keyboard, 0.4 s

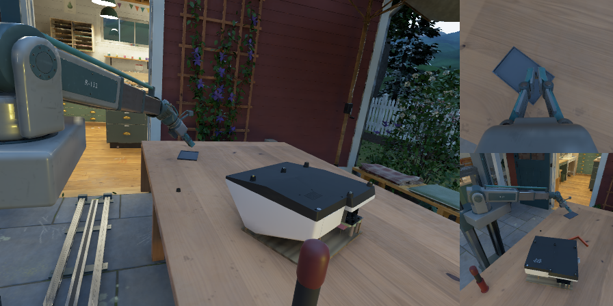R -161 325 1290, 51 72 46, 67 1 -75, 6. Base. Camera 1163, 3 26 96, 100 -10 0

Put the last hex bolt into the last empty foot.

> d5 r12 s67 k5 e10 j8 x6
